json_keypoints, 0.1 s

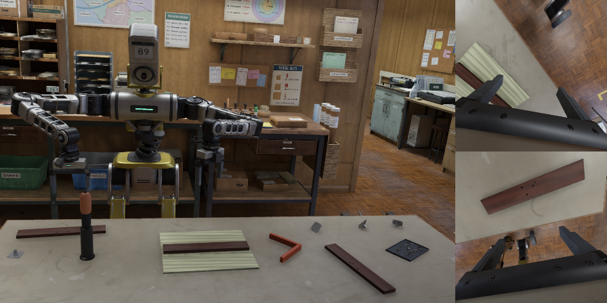R 418 -260 893, 0 0 -100, 0 -100 0, 110. L 419 259 943, 0 0 -100, -64 76 -1, 110. Base. Camera 1992 38 1515, -95 17 -28, 16 98 6
{"right": {"points": [418.1, -260.3, 1012.9, 418.5, -194.8, 893.2, 418.3, -324.8, 892.6]}, "left": {"points": [418.4, 260.0, 1063.1, 376.8, 309.2, 942.7, 460.7, 209.8, 943.4]}, "base": [0.0, 0.0, 0.000]}

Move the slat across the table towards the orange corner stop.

{"right": {"points": [414.3, -268.7, 1011.9, 415.9, -203.2, 892.2, 413.5, -333.2, 891.6]}, "left": {"points": [425.4, 252.3, 1062.1, 385.1, 302.5, 941.7, 466.3, 201.0, 942.4]}, "base": [29.3, -0.4, -0.026]}
